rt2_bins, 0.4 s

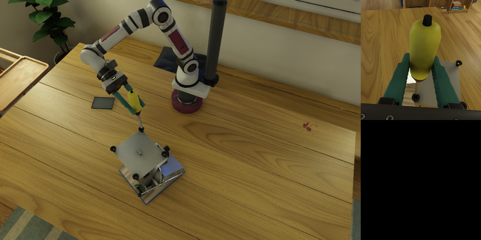R 364 -40 367, 26 84 -47, 95 -30 0, 33. Camera 768 315 1054, -51 -23 -83, -41 91 -1

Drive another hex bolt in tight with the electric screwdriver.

0 146 161 138 126 128 138 255
